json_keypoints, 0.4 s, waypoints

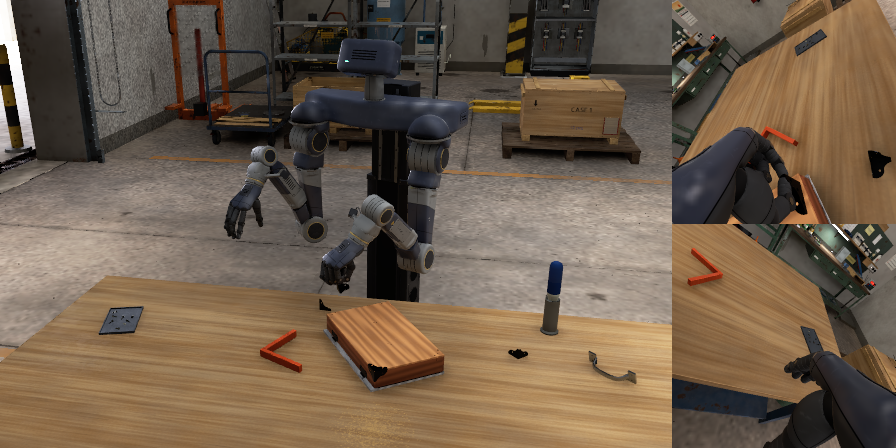R 321 -283 169, 0 0 -100, 100 0 0, 96, tips 15 -12 123, 21 106 124, 4 106 125, -13 107 122, -28 104 102. L 448 123 127, 0 0 -100, -82 58 0, 0, tips 18 -39 106, 19 -51 108, 6 -44 66, -10 -41 59, -21 -41 54. Base. Camera 1864 1034 946, -79 -51 -35, -54 84 -1
{"right": {"points": [321.6, -282.7, 289.1, 263.5, -282.9, 169.2, 379.5, -282.6, 169.1], "thumb": [15.0, -12.0, 123.1], "index": [21.1, 105.6, 124.2], "middle": [4.0, 106.2, 125.3], "ring": [-12.5, 106.7, 121.6], "little": [-28.1, 104.4, 102.2]}, "left": {"points": [448.1, 123.2, 246.6, 439.4, 129.0, 126.7, 455.7, 117.4, 126.6], "thumb": [17.7, -39.1, 106.2], "index": [19.2, -51.0, 107.6], "middle": [6.5, -44.1, 66.1], "ring": [-10.3, -41.3, 59.3], "little": [-21.2, -40.5, 53.6]}, "base": [0.0, 0.0, 0.000]}

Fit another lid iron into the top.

{"right": {"points": [321.5, -282.6, 289.2, 263.4, -282.9, 169.3, 379.4, -282.5, 169.2]}, "left": {"points": [435.8, 105.7, 188.9, 427.7, 111.5, 68.9, 444.0, 99.9, 68.9], "thumb": [18.5, -41.9, 105.1], "index": [19.5, -48.7, 106.4], "middle": [6.4, -44.1, 66.0], "ring": [-10.5, -41.6, 59.2], "little": [-20.8, -40.5, 53.5]}, "base": [0.0, -0.1, 0.000]}
